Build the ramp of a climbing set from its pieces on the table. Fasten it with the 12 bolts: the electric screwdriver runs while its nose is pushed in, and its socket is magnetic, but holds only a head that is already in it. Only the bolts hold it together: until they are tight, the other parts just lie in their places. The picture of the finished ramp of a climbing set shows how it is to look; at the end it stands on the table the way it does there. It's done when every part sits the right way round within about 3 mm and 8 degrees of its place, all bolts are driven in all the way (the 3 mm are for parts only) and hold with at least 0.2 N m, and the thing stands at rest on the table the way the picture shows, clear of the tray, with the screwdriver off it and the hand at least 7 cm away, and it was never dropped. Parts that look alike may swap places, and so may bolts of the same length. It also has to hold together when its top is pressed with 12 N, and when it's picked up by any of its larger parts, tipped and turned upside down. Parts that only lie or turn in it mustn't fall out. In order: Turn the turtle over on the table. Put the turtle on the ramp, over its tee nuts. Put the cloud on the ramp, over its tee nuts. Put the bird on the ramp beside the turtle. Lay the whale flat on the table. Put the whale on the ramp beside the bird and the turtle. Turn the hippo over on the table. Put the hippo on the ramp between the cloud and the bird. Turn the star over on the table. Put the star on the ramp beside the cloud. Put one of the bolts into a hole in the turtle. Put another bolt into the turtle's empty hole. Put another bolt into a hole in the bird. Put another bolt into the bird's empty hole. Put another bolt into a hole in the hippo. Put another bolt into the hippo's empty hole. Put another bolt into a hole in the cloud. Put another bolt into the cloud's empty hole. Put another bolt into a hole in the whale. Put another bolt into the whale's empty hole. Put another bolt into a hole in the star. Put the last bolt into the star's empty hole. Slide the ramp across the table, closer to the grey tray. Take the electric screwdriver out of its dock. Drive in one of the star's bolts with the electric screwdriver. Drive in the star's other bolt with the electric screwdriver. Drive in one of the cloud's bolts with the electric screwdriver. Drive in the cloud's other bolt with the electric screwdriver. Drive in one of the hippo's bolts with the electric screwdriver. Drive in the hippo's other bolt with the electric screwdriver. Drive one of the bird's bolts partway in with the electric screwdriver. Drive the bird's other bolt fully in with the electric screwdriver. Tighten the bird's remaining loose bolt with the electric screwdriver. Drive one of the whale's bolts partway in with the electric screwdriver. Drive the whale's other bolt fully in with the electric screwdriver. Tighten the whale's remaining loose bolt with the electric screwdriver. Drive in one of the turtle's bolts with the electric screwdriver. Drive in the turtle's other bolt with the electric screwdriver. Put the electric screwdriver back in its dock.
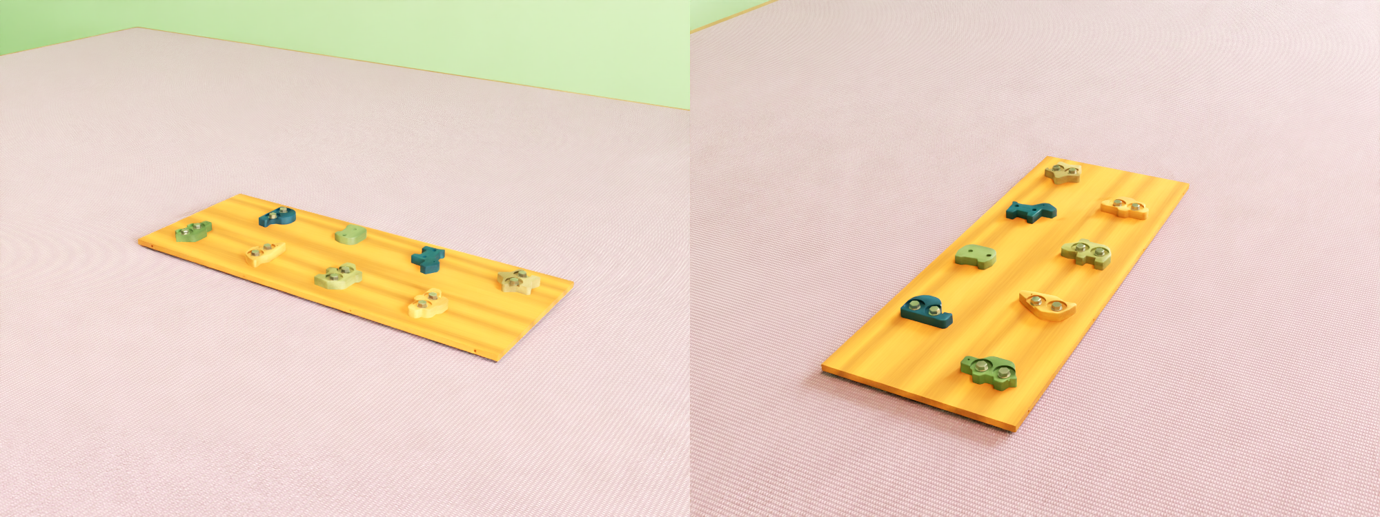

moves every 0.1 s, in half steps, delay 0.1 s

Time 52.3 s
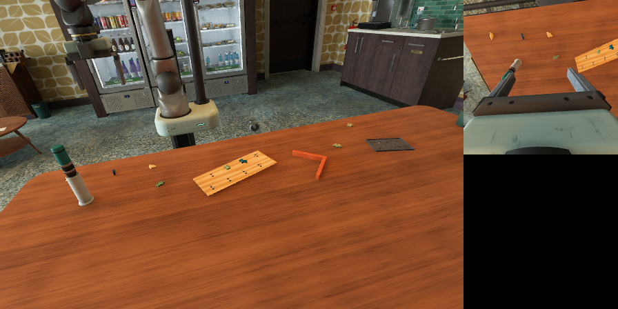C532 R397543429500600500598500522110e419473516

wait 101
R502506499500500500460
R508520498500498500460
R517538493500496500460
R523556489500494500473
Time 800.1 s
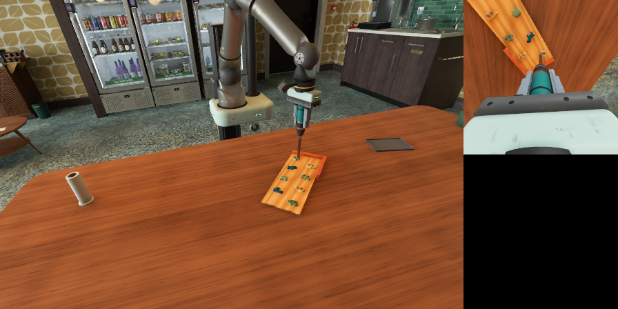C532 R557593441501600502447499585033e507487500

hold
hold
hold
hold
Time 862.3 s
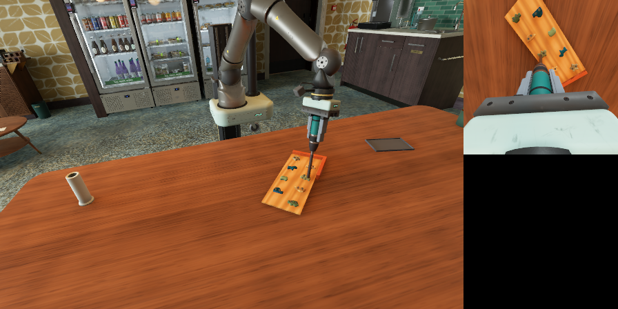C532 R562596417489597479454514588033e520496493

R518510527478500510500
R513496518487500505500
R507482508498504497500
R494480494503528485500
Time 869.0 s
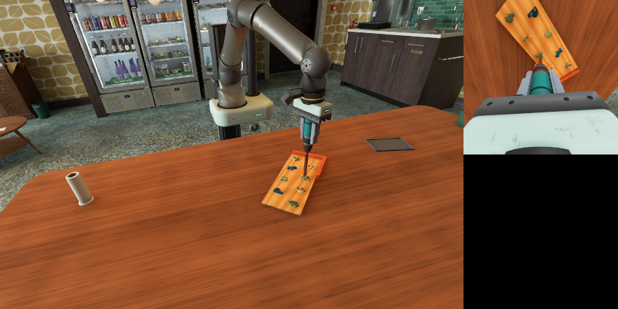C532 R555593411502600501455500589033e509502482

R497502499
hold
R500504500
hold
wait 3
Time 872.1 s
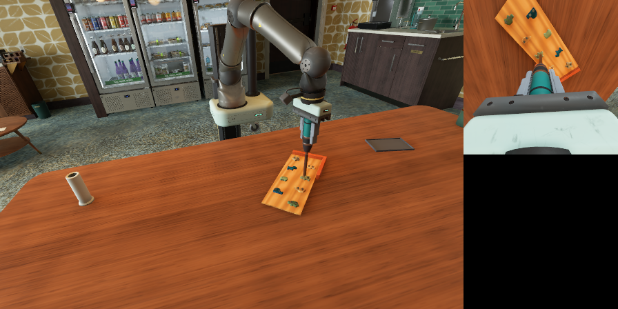C532 R555592411503600502461500592033e509502482

R500498500499572503500
R500498500500584500500
R500498500500586500500
R502498499500586500500
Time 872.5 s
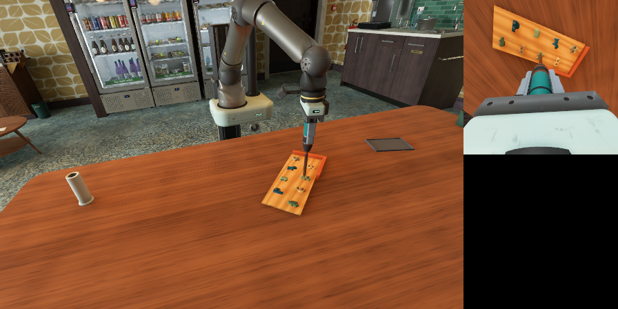C532 R555592410502600500516500599033e513500484

R500498500500586500500
R500498500500586500500
R500498500500584500500
R500498500500584500500
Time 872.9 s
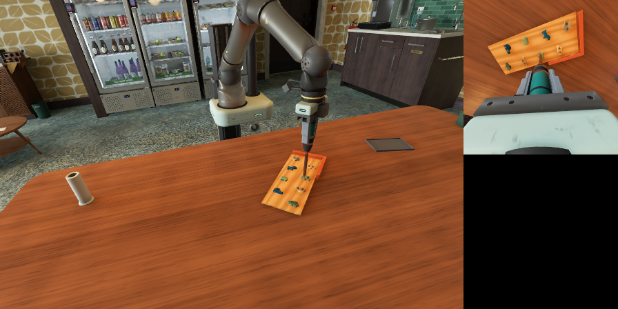C532 R555592410502600499573500568033e518500487

R500500500500584500500
R500500500500570500500
R500502500500544500500
R498502501500520500500
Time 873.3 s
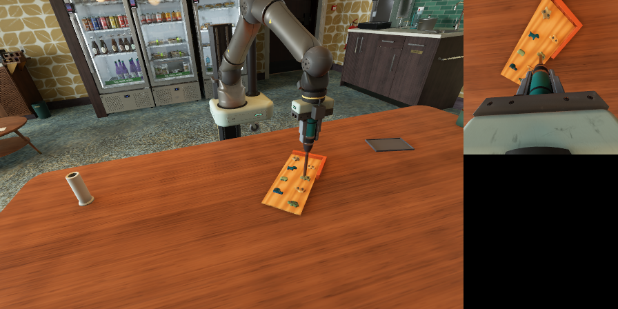C532 R555593410501600498598500518033e522500489

R498502501500504500500
R496500500500494500500
R494500501500492500500
R497500502500486500500
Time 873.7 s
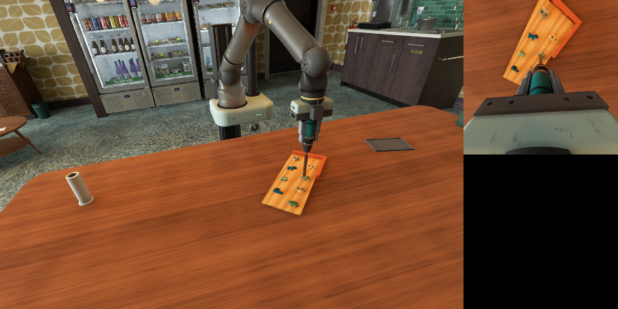C532 R554593411501600498599499516033e522500489

R498500504498476501500
R497500502499456503500
R498500501501434502500
R497500499502420503500
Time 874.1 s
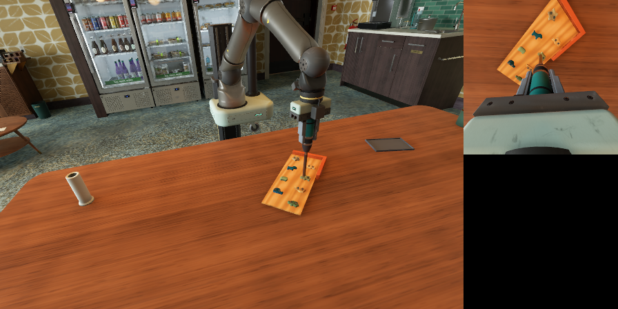C532 R554593411502600497594499535033e520499489

R498500501502416503500
R498500501501414502500
R498500501501414502500
R499500503501414502500
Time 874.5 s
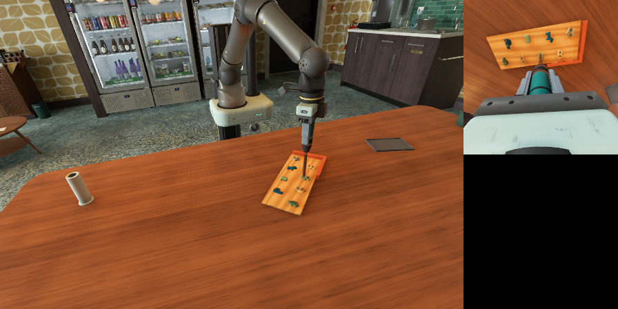C532 R554593411503600499547500588033e516499486

R499500503501414502500
R498500501501414502500
R498500501501416502500
R498500501500430500500
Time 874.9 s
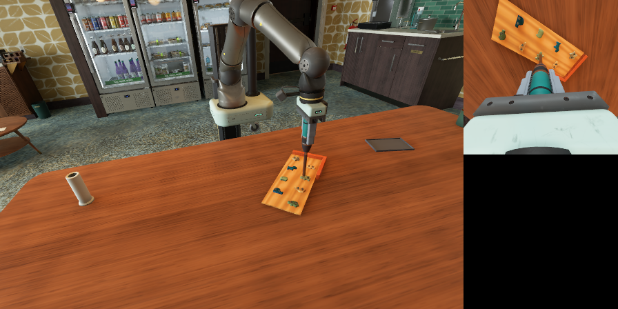C532 R554593411503600501483500599033e511500484

R500500500500454500500
R502500499501476502500
R502500499
R503500501500498500500
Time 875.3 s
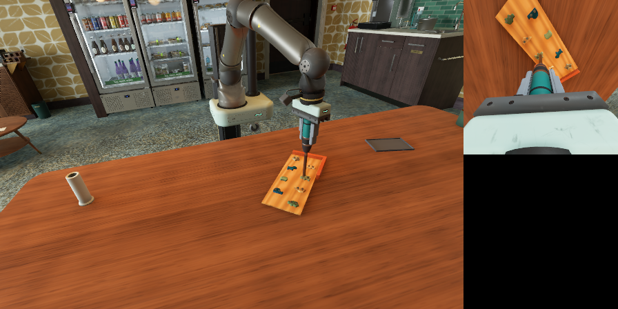C532 R554593411502600501455500589033e508502482

hold
R502498499500500500500
R500500500
hold
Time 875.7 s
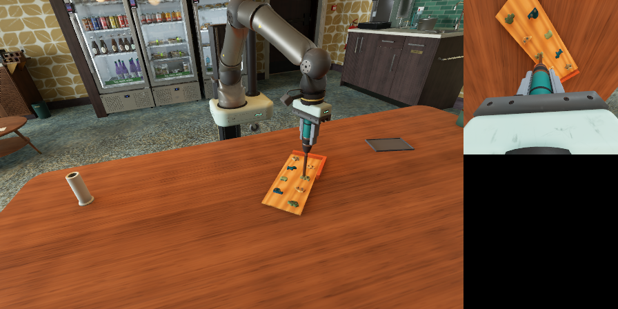C532 R554593411502600502454499589033e509502482

hold
hold
hold
hold
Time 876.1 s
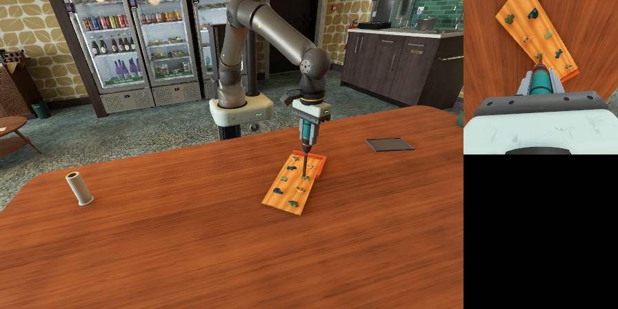C532 R554594411502600501454500589033e509502482

hold
hold
hold
hold
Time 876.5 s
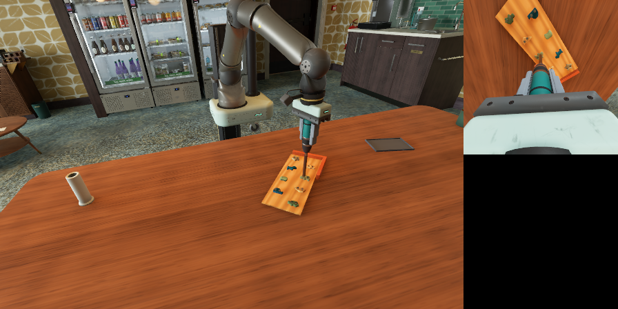C532 R554594411502600501454500589033e509502482

hold
hold
hold
hold
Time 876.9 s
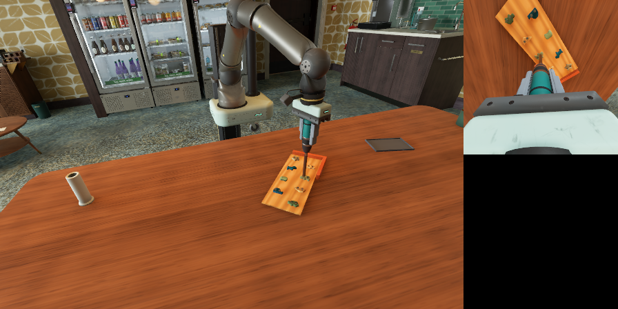C532 R554594411502600501454500589033e509502482

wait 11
R502504499
R502506499
R500508500499502498500
R500508500
hold
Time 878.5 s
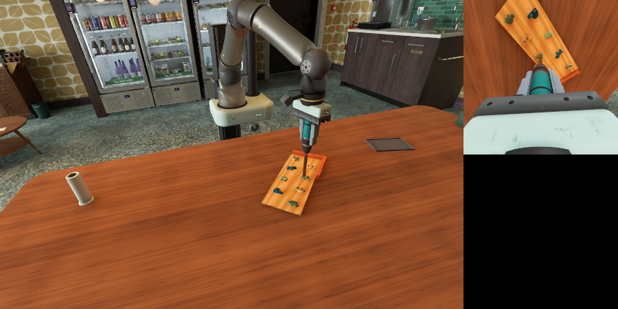C532 R554594411502600501455500589033e509502482

R502508499
hold
hold
R502508499
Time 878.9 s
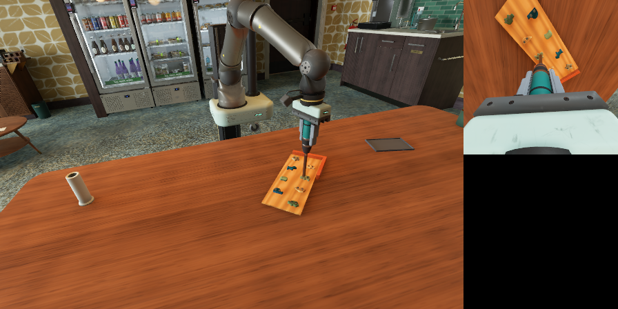C532 R554594411502600501455500589033e509502482

hold
hold
R502508499
hold
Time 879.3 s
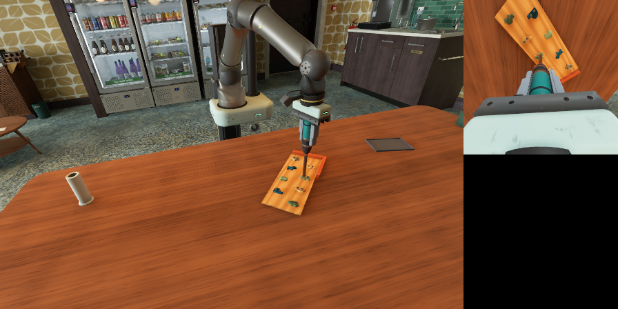C532 R554594411502600501455500589033e509502482

R502510499
hold
R502512499
R502512499
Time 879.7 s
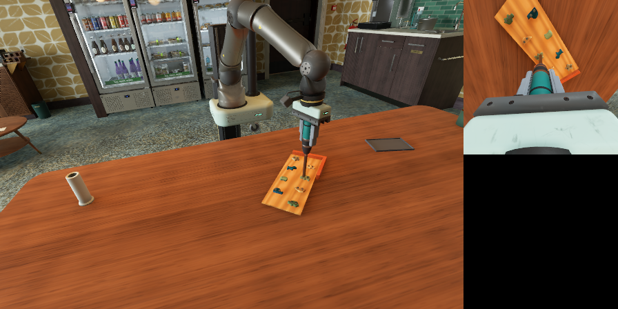C532 R554595411502600501455500589033e509502482

R502514499
R502516499
R500518500
R500520500
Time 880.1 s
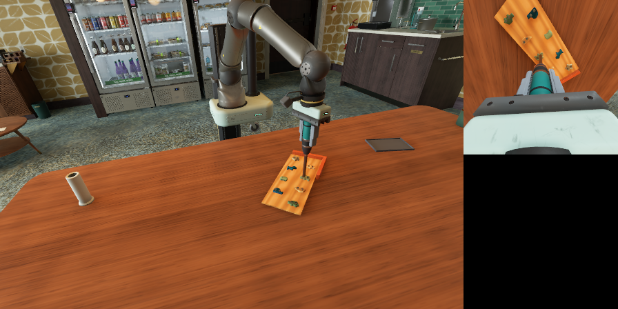C532 R554595411502600501455500589033e509502482

R500522500
R502524499502500499500
hold
hold
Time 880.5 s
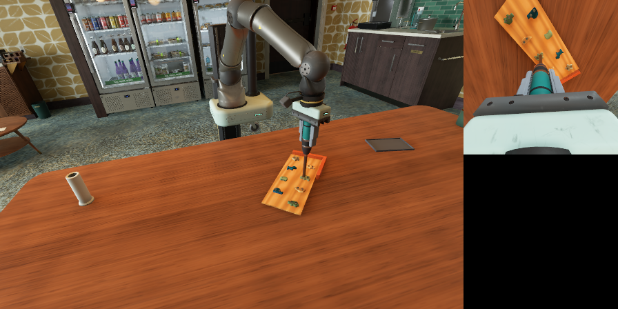C532 R554595411502600501455500589033e509502481

hold
hold
hold
hold
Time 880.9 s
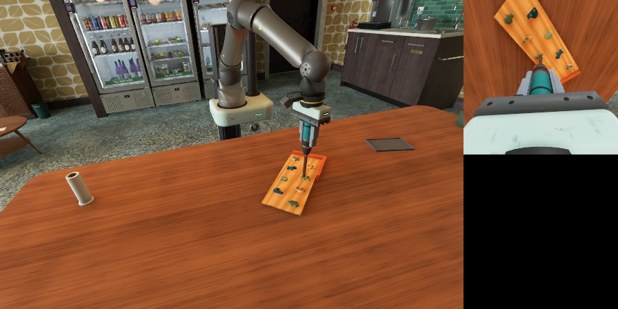C532 R554595411502600501455500589033e509503481

hold
hold
hold
hold
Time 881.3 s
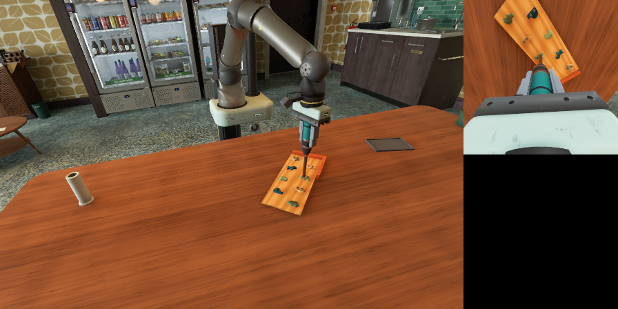C532 R554595411502600501455500589033e509503481

hold
hold
hold
hold
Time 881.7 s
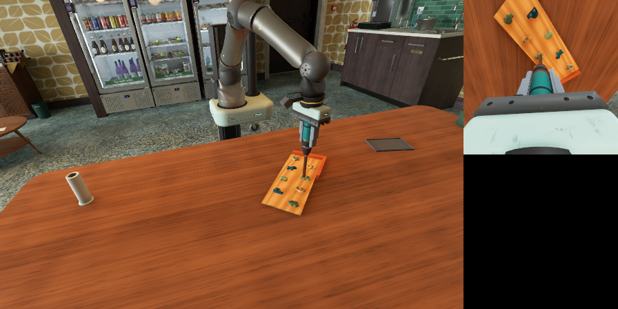C532 R554596411502600501455500589033e509503481

hold
hold
hold
hold
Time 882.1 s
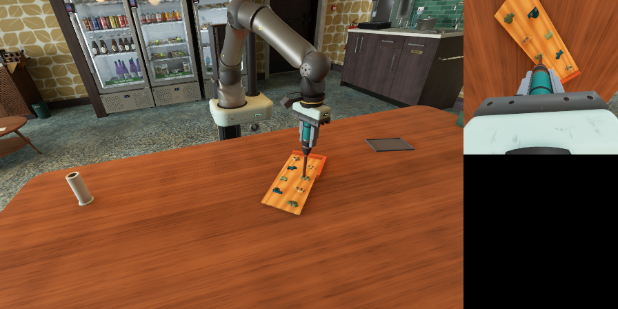C532 R554596411502600501455500589033e509503481

hold
hold
hold
hold
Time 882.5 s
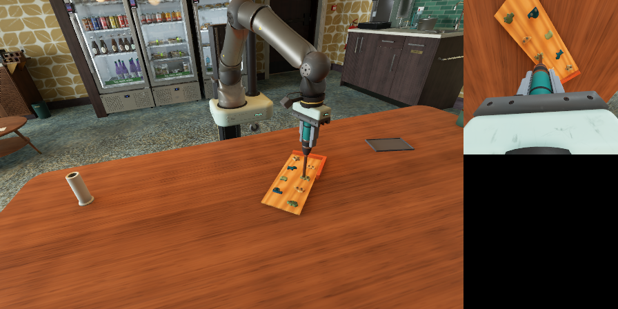C532 R554596411502600501455500589033e509503481

hold
R501516502
R501510502
R501504502
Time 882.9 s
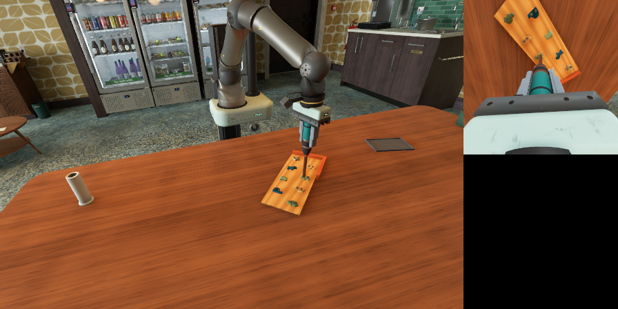C532 R554596411502600501455500589033e509503481

R501500502501502497500
R495500499502502492500
R485502497505500485500
R475504493508500477500
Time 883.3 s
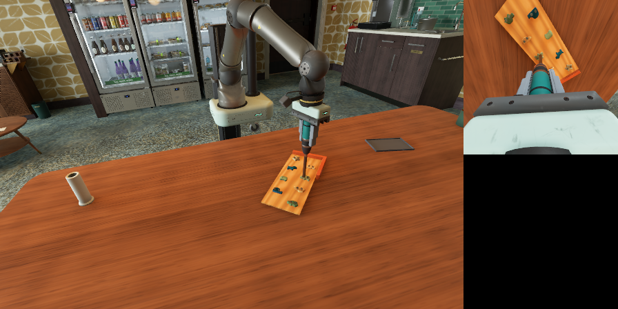C532 R554595411503600501455500589033e508502482

R469506490509500472500e446506487
R464510491510500469500
R463510492510500469500
R464512491508500470500
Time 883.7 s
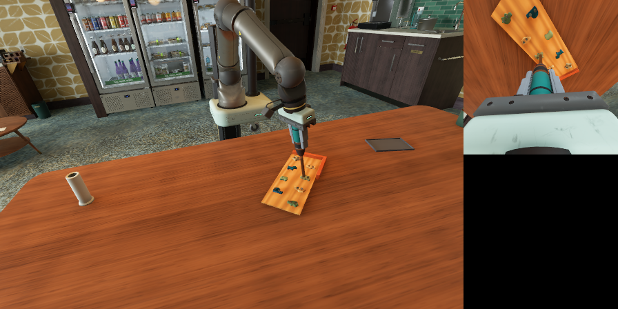C532 R547595409524597508456504590033e496503479

R467512491507500473500
R475502493505500481500
R486488496503502494500
R494480494506516506500
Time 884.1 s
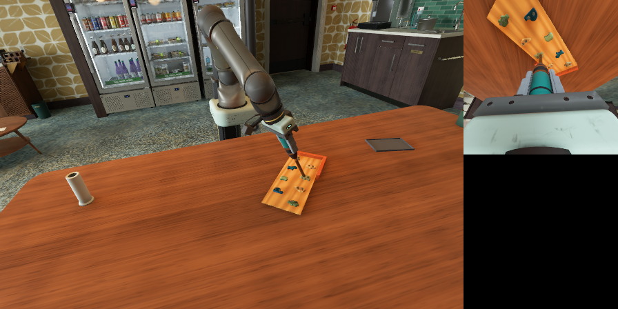C532 R541597407543589513457508590033e483508476

R498484489512534514500
R501488486518554519500
R504492484523570524500
R503492482521576525500
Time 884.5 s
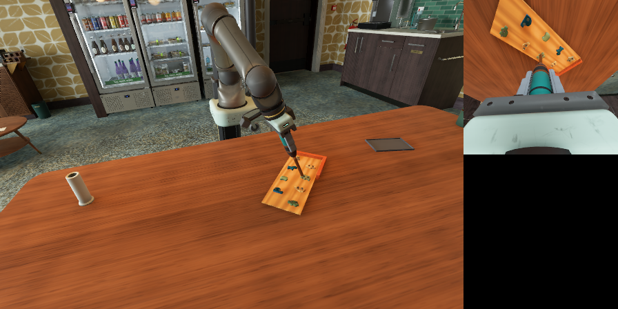C532 R539594405538592511480497598033e488505477

R502494480520578526500
R502492480517582525500
R505494481514582524500
R503494482510582522500
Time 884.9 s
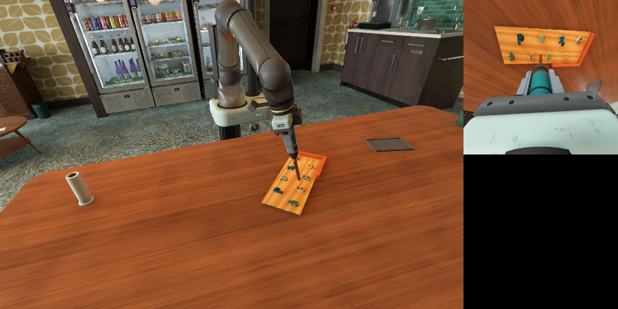C532 R540593401525597506541484590033e500504478

R501494481508582521500
R502494483505584520500
R503494482502582520500
R503494485500570516500
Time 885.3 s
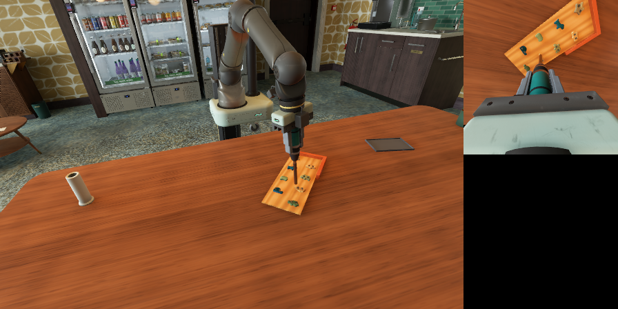C532 R540592397511599501588490546033e511506479

R500496488498554513500
R500498493498532508500
R501498497
hold
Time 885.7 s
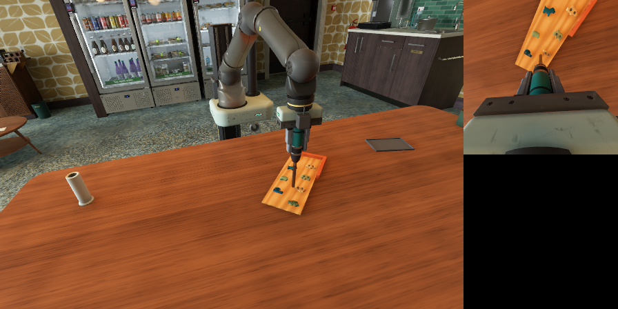C532 R541591394500600497600500507033e518508479

hold
hold
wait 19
R501498502
R512498505500502504500
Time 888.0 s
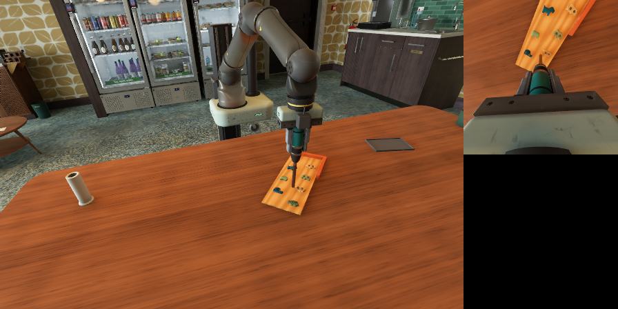C532 R541591394500600497600500506033e518508480

R524500509497504511500
R535502512496504514500
R537502511495502515500
R525506507496502509500
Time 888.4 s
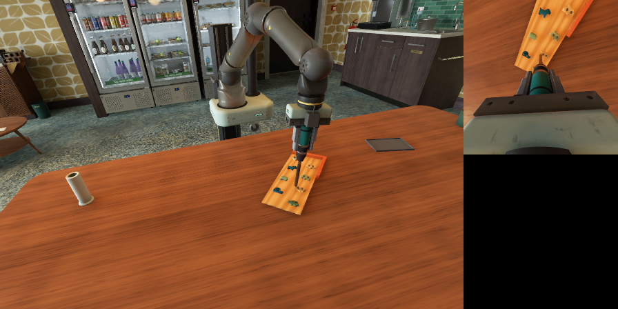C532 R547591396492600495600508504033e523508481

R511508503
R503508501500500500500
R503506501500498500500
R504502502501496502500
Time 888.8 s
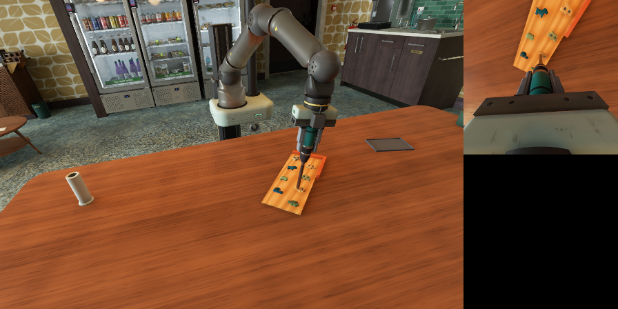C532 R549593397489599494599511504033e527509482

R504502500501494502500
R505502501500494500500
R505502501502494499500
R505498501502492499500
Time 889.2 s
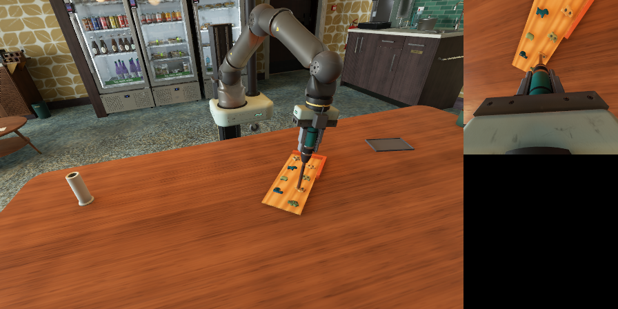C532 R550594397489599494599512508033e528510482

R504496500502486499500
R504496500504462500500
R500498500508438502500
R500498500511424503500
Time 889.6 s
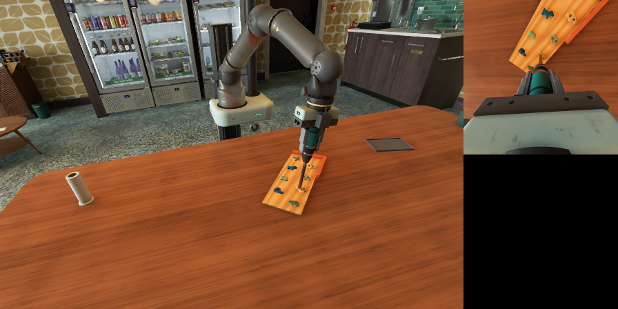C532 R551593397489599494595512529033e527510481

R498498501511418503500
R500498500511416503500
R500498500510418501500
R500498500510418501500
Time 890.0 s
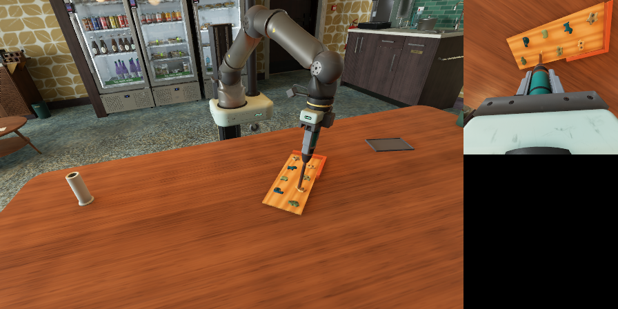C532 R551593397490599496559509580033e523510479

R498498501508416502500
R500498500508414502500
R500498500510416501500
R500498500508428502500
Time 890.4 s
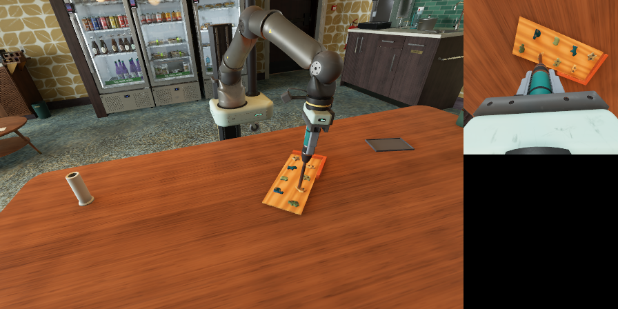C532 R551593397491600497499503600033e518511477

R498498501507442500500
R494498501504464495500
R486498496503486489500
R482496497503498489500
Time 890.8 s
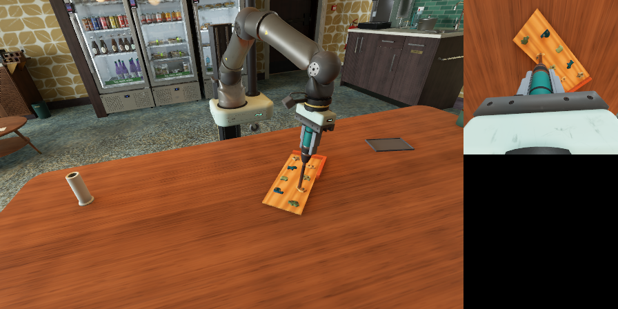C532 R550593397493600499463499593033e515511476

R484496496503502489500
R486496496504500491500
R489498497502500492500
R495502499
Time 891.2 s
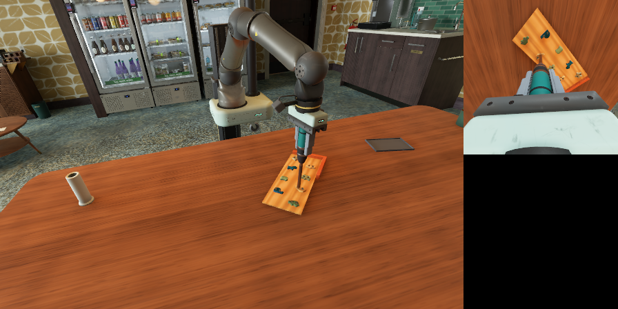C532 R546593396501600502463499593033e509511475

R498502501
hold
hold
hold
